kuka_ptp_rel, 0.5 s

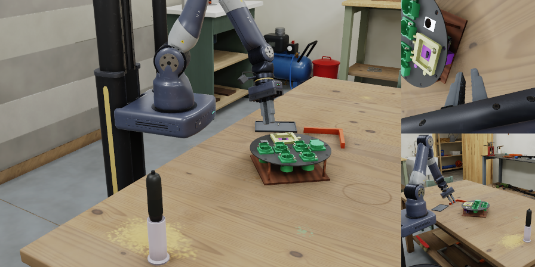R joints -15 32 119 -58 34 -2, 415 -16 86, 27 -42 -86, -87 28 -41, 13. Torso joints 467. Base. Camera 808 -1482 652, -37 85 -38, 92 39 -2

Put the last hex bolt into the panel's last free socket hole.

PTP_REL {A1 -23.90, A2 15.89, A3 -14.50, A4 6.87, A5 25.54, A6 -7.87}
